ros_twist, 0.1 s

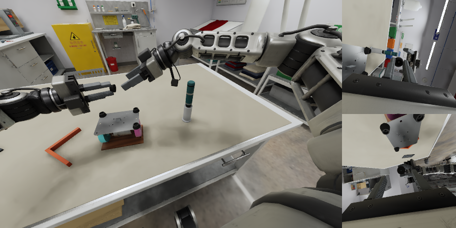R 507 -23 242, 22 85 -48, -97 25 0, 68. L 513 47 221, 21 -98 -6, -4 -7 100, 22. Base. Head -21 42. Camera 118 -30 413, 70 -26 -67, -35 -94 0

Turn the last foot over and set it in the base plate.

right_twist: {linear: {x: -0.053, y: -0.131, z: 0.023}, angular: {x: -0.56, y: 0.04, z: 0.76}}
right_gripper: {position: 0.068}
left_twist: {linear: {x: -0.083, y: 0.082, z: -0.044}, angular: {x: 1.03, y: -0.59, z: -0.31}}
left_gripper: {position: 0.000}
cmd_vel: {linear: {x: 0.000, y: 0.000}, angular: {z: 0.00}}
head: {pan: 0.00, tilt: 0.00}
